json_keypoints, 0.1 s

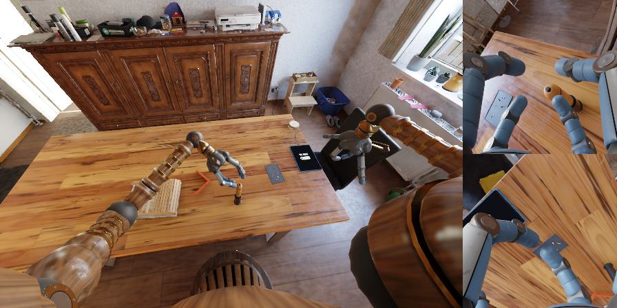R 517 -632 317, 1 -1 -100, -9 100 -1, 9, tips 0 -15 163, 146 0 158, 0 14 163, -146 0 158. L 502 -99 273, -55 -64 -54, -82 53 20, 62, tips 0 41 178, 40 0 177, 0 -40 177, -40 0 177. Base. Camera 110 -14 990, 61 -9 -79, -14 -99 0
{"right": {"points": [516.3, -631.4, 437.3, 518.4, -646.6, 317.4, 515.8, -617.7, 317.2], "thumb": [0.0, -14.5, 162.7], "index": [145.9, -0.1, 157.7], "middle": [0.5, 14.1, 162.6], "ring": [-145.9, -0.1, 157.7]}, "left": {"points": [567.3, -22.0, 337.2, 468.1, -77.1, 280.8, 535.2, -120.6, 264.3], "thumb": [0.0, 41.0, 177.9], "index": [39.8, 0.0, 177.2], "middle": [0.0, -40.2, 177.1], "ring": [-40.0, 0.0, 177.1]}, "base": [0.0, 0.0, 0.000]}

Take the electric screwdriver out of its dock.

{"right": {"points": [516.6, -631.3, 437.2, 518.7, -646.6, 317.3, 516.1, -617.6, 317.1], "thumb": [0.0, -14.6, 162.8], "index": [146.0, -0.1, 157.8], "middle": [0.4, 14.4, 162.8], "ring": [-145.9, -0.2, 157.9]}, "left": {"points": [551.9, -40.0, 357.8, 465.1, -72.1, 269.2, 533.4, -130.5, 269.0], "thumb": [0.0, 44.5, 178.8], "index": [45.0, 0.0, 178.5], "middle": [0.0, -45.1, 178.7], "ring": [-44.6, 0.0, 178.4]}, "base": [0.0, -0.1, 0.000]}
